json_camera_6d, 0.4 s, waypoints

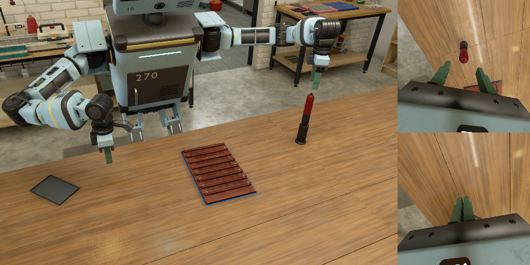R -314 93 1131, -2 83 56, 29 54 -79, 3. L 453 -197 1270, -1 82 57, -15 56 -81, 60. Base. Camera 1604, 1 -82 -57
{"right": {"position": [-0.314, 0.093, 1.131], "rotation": [0.956, -0.154, 0.252, 0.294, 0.543, -0.787], "gripper": 0.003}, "left": {"position": [0.453, -0.197, 1.270], "rotation": [0.988, 0.097, -0.116, -0.151, 0.561, -0.814], "gripper": 0.060}, "base": [0.000, 0.000, 0.000]}

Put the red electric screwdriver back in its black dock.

{"done": true}
